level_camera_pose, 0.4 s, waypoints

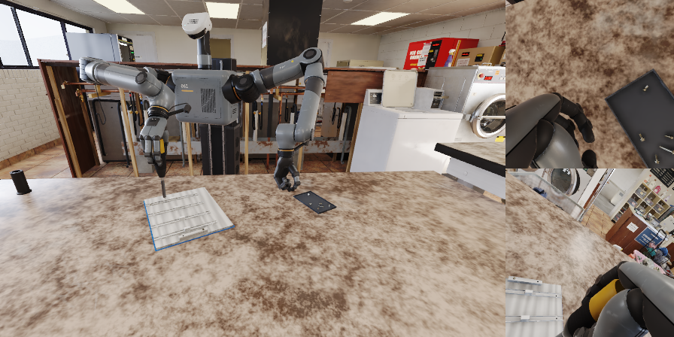R -297 271 718, 1 100 -4, -7 -4 -100, 27, tips 17 27 123, 26 70 125, 6 69 124, -14 42 56. L 170 421 802, 38 70 -60, 46 -71 -54, 1, tips 17 -34 107, 25 -59 109, 6 -44 75, -13 -40 66. Base. Camera 1245, 1 38 92, 100 -2 0
R426568430501600496493496400027t500500500i500500500m500500500r500500500 L542605451538570440546429446001t500500500i500500500m500500500r500500500 B500500500

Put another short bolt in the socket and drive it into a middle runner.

R419571427501600496493496400011t503533487i500483495m499484494 L553606452528577442505439421001t500500501
